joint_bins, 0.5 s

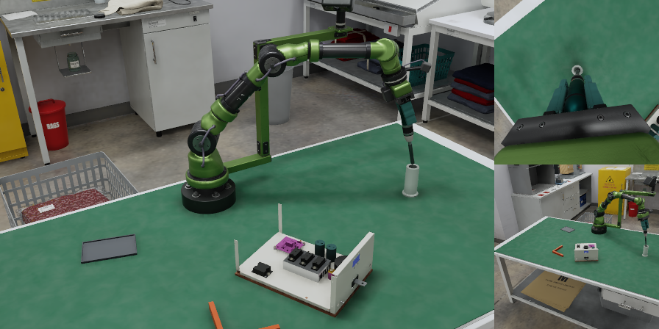R joints -57 37 7 56 -25 78 152, 288 524 260, 16 33 -93, 93 -38 2, 31. Camera 1417 -569 905, -79 40 -46, 47 88 -4

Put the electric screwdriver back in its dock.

126 165 138 87 103 158 123 0
